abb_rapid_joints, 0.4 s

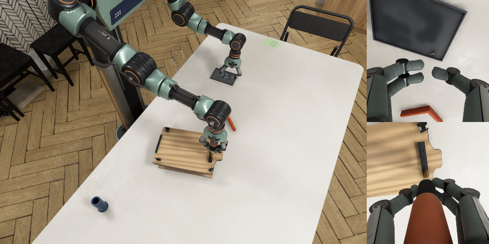R joints 53 0 33 -1 -85 -14, 655 -242 196, -1 -1 -100, 97 24 -1, 18, tips 0 -22 145, 12 15 146, -12 12 146. L joints 18 8 62 16 -82 -167, 497 277 51, -3 -14 -99, 95 31 -7, 11, tips 0 15 129, 12 -14 131, -12 -13 131. Torso joints 869. Base. Camera 829 -682 1088, -32 45 -83, 86 52 -5
T_ROB_R: MoveAbsJ [52.6,0.2,32.6,-0.6,-85.2,-13.9], vmax, fine, tool0;
T_ROB_R: g_MoveTo 18.1;
T_ROB_R: Set_thumb [0.0,-21.7,144.5];
T_ROB_R: Set_index [11.5,14.7,146.2];
T_ROB_R: Set_middle [-11.5,12.3,145.7];
T_ROB_L: MoveAbsJ [18.2,8.4,61.6,16.5,-82.4,-166.9], vmax, fine, tool0;
T_ROB_L: g_MoveTo 11.1;
T_ROB_L: Set_thumb [0.0,14.7,129.2];
T_ROB_L: Set_index [11.5,-13.6,130.5];
T_ROB_L: Set_middle [-11.5,-13.4,130.7];
Set_torso [869.4];
Set_base [0.0,0.0,0.0];

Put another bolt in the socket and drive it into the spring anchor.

T_ROB_R: MoveAbsJ [51.1,0.2,36.1,-0.7,-87.2,-13.8], vmax, fine, tool0;
T_ROB_R: g_MoveTo 3.2;
T_ROB_R: Set_thumb [0.0,9.4,129.5];
T_ROB_R: Set_index [11.5,-10.5,133.5];
T_ROB_R: Set_middle [-11.5,-11.7,133.7];
T_ROB_L: MoveAbsJ [18.0,8.5,62.1,16.5,-82.5,-166.8], vmax, fine, tool0;
T_ROB_L: g_MoveTo 10.9;
T_ROB_L: Set_thumb [0.0,14.6,129.9];
T_ROB_L: Set_index [11.5,-13.6,131.3];
T_ROB_L: Set_middle [-11.5,-13.0,131.0];
Set_base [0.2,-0.2,0.0];
